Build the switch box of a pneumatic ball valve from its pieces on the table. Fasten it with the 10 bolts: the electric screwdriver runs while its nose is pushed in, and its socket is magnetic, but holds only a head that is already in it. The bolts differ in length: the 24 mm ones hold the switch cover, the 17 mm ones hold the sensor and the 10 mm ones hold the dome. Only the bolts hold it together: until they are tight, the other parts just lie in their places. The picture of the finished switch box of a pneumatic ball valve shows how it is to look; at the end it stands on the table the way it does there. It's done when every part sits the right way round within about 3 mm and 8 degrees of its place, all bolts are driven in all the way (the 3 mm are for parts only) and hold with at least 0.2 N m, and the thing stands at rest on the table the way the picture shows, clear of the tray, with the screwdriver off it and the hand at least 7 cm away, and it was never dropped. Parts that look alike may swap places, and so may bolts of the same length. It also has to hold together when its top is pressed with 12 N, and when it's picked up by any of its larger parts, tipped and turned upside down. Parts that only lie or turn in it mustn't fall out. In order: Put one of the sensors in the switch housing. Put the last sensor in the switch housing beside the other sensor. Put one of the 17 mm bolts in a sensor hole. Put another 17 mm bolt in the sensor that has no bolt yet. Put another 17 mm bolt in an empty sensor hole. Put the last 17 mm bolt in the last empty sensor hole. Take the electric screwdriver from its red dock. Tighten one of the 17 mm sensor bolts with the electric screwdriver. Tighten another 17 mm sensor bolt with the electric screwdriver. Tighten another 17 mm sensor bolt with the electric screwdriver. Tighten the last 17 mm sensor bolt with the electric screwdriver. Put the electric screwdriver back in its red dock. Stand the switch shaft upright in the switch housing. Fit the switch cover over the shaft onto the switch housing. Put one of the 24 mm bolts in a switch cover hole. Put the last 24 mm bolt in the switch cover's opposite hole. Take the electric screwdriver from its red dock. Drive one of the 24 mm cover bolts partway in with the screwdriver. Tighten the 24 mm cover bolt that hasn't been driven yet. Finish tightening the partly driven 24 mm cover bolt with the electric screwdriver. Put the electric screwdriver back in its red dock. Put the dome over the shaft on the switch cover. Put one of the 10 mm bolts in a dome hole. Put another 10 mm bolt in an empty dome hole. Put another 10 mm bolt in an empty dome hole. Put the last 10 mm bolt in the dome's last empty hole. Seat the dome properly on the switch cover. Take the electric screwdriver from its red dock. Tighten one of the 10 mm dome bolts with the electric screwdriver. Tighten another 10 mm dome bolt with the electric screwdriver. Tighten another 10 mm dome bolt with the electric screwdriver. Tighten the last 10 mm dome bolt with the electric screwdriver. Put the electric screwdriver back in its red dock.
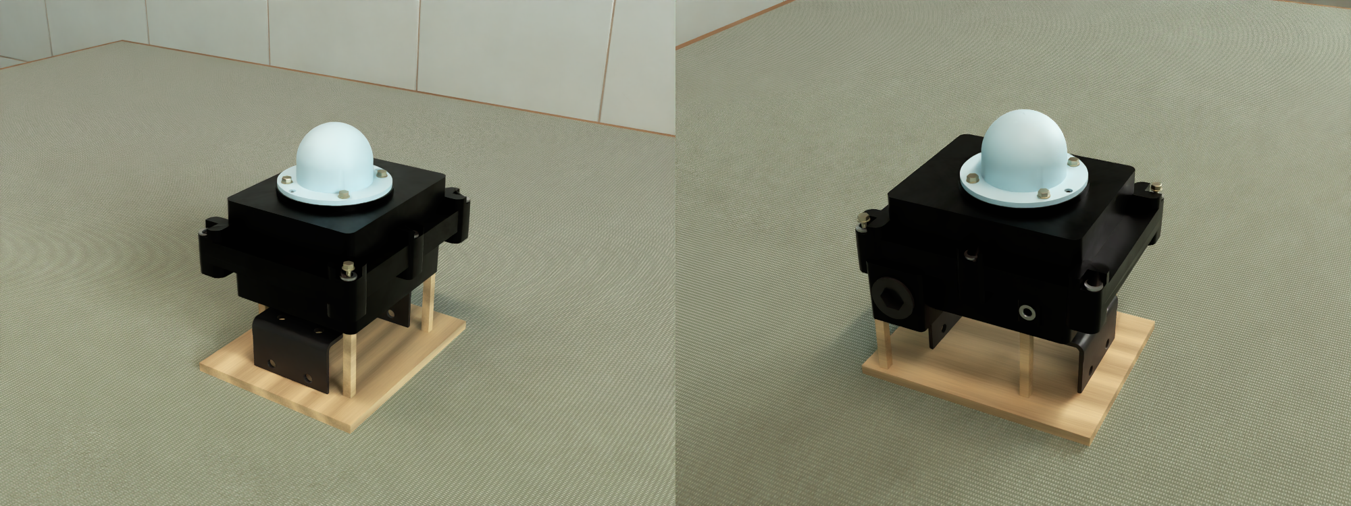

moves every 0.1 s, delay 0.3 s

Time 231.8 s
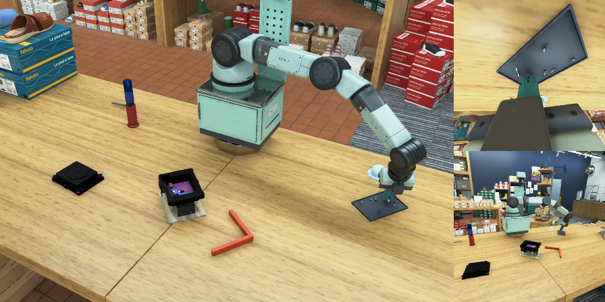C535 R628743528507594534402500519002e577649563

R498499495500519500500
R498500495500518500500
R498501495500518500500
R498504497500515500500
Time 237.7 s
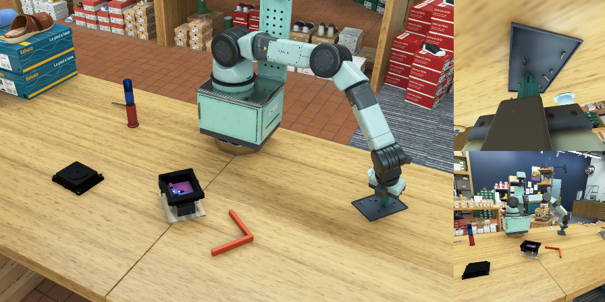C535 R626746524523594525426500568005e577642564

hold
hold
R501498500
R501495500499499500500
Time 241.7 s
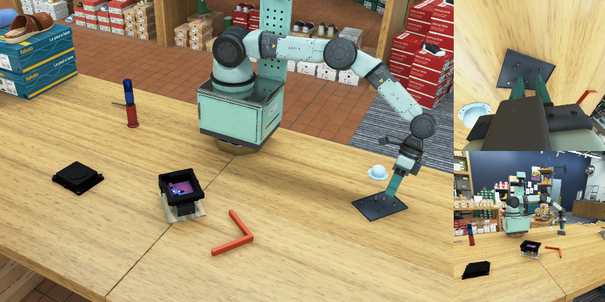C535 R627736524467591474459461418024e589645584

R501499500499483507500
R502499500499483508500
R502499501499484508500
R502499500499484508500
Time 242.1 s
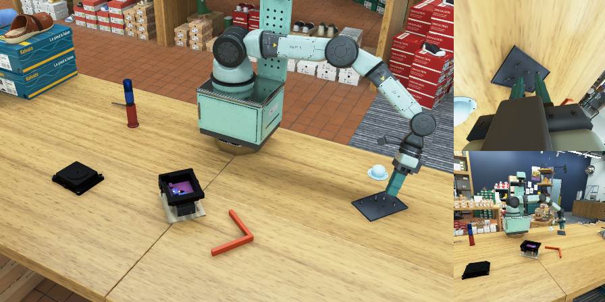C535 R628736523466586462489457411024e591645589

R502499499499483509500
R501499500499483509500
R501499500499484509500
R502499500499484509500
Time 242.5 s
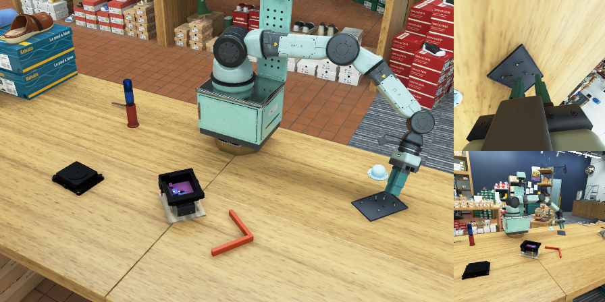C535 R628735523466581453517456412024e592645592

R503500500499484509500
R502500499499484509500e501498504
R502500499499485509500
R502501500499485510500e500497500
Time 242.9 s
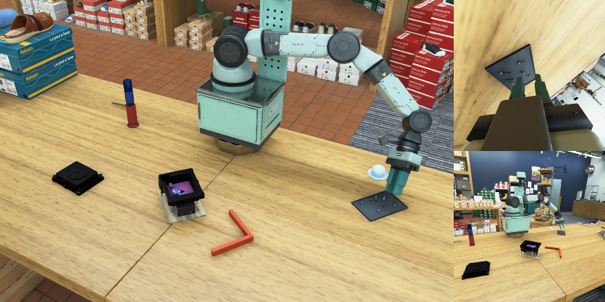C535 R629735523468576444543459420024e594644596

R503502500499484510500
R503502499500484510500
R502503500499485510500e500499501
R502503500499485510500
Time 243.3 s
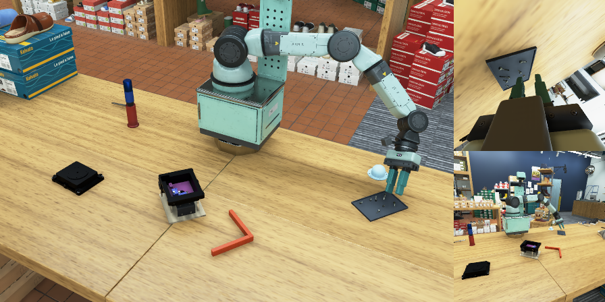C535 R630736523472571436566466433024e594643597

R502504500499485510500e499499498
R502504500499485511500
R502504500499485511500e500502501
R503505501498485511500e500501500
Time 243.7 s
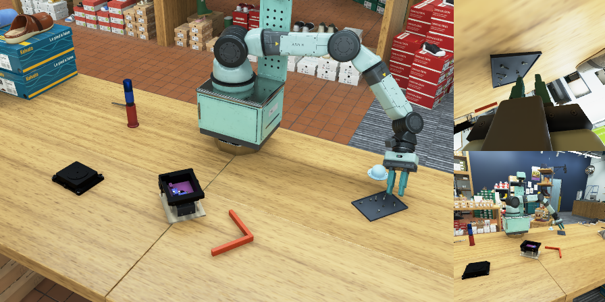C535 R631737523477566429584477451024e594643597

R503504501498485511500
R502503500498487510500e500501501
R502503500498489508500
R501503500498493505500e500502500
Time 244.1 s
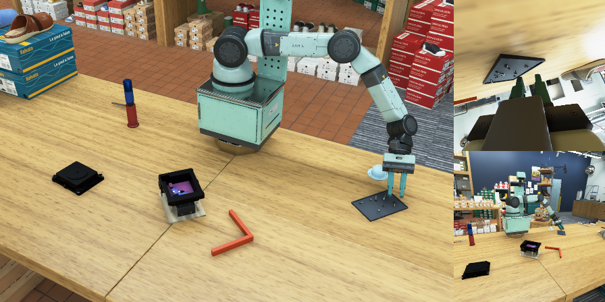C535 R632739523482561423595491471024e594644597

R501501500499495503500
R501500500
R501500500500499501500
hold
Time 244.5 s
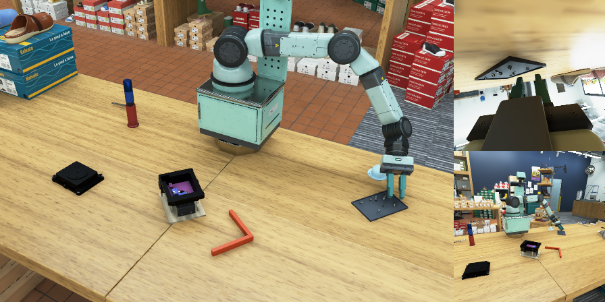C535 R633740523487558419599499484024e594644598

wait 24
R500500500500500500487
R500501500
R500502499
R499504499
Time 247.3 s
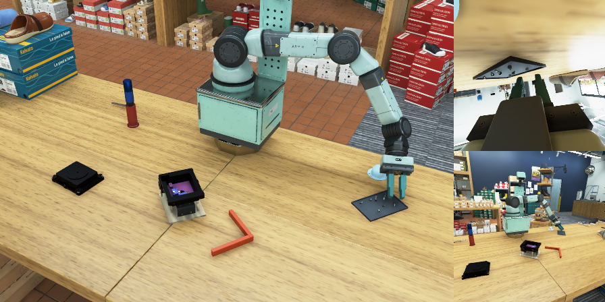C535 R633740523487558419599500484024e594644598

R499507499500499499500
R499508500
R499508500
R500506500
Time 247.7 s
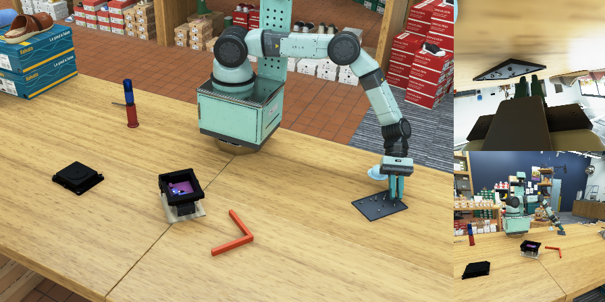C535 R633741523488558419599500485011e594646597

R500504499
hold
hold
hold
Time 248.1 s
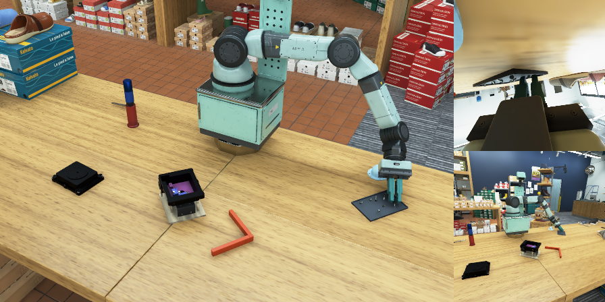C535 R633744523488558419599499485011e594648597

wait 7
R500501500500500500489
hold
hold
hold
hold
hold
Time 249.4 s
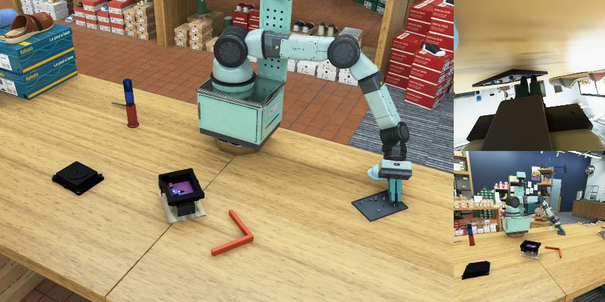C535 R633744523488557419599499485006e594648597

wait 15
R499498501
R499494501501501500500
R497486500502503500500
R494478499504506499500
R490470500506510499500
R487465501507513499500
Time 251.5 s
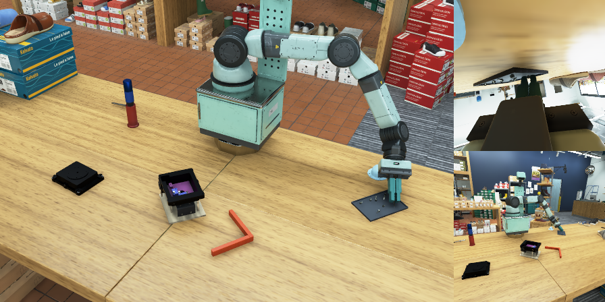C535 R632742523488558420599500484006e594645597

R485462501508515498500
R483461500508517497500
R481465499508517496500
R477470498508517496500
